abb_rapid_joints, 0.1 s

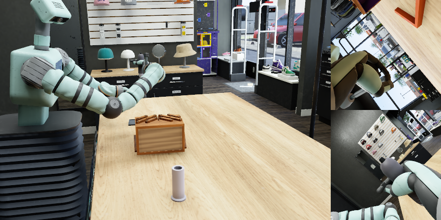R joints 65 11 -23 74 146 -81 51, 457 109 353, -84 53 13, 54 84 5, 0, tips 11 48 97, 17 24 96, 5 36 64. L joints 48 29 -61 123 7 -121 31, 501 106 178, 70 70 -18, -71 71 0, 0, tips 14 -33 90, 16 -44 92, 5 -36 59. Torso joints 209. Base. Camera 355 -1507 543, 16 95 -27, 99 -17 -3
T_ROB_R: MoveAbsJ [64.6,11.5,-23.5,74.4,146.3,-80.5,50.5], vmax, fine, tool0;
T_ROB_R: g_MoveTo 0.0;
T_ROB_R: Set_thumb [11.0,47.8,97.0];
T_ROB_R: Set_index [17.5,24.2,95.5];
T_ROB_R: Set_middle [4.9,35.6,63.6];
T_ROB_L: MoveAbsJ [48.1,29.4,-60.7,123.4,7.2,-120.6,31.3], vmax, fine, tool0;
T_ROB_L: g_MoveTo 0.0;
T_ROB_L: Set_thumb [14.5,-33.0,90.1];
T_ROB_L: Set_index [15.8,-43.7,92.0];
T_ROB_L: Set_middle [5.5,-36.5,58.7];
Set_torso [209.3];
Set_base [0.0,0.0,0.0];

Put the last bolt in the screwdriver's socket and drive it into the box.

T_ROB_R: MoveAbsJ [65.0,11.7,-23.4,74.5,146.3,-80.4,50.9], vmax, fine, tool0;
T_ROB_R: Set_thumb [17.9,58.7,91.1];
T_ROB_R: Set_index [18.7,17.3,90.4];
T_ROB_R: Set_middle [5.1,35.2,60.7];
T_ROB_L: Set_thumb [15.4,-35.7,89.2];
T_ROB_L: Set_index [15.5,-42.6,91.5];
T_ROB_L: Set_middle [5.4,-36.5,59.0];
Set_base [0.1,-0.1,0.0];
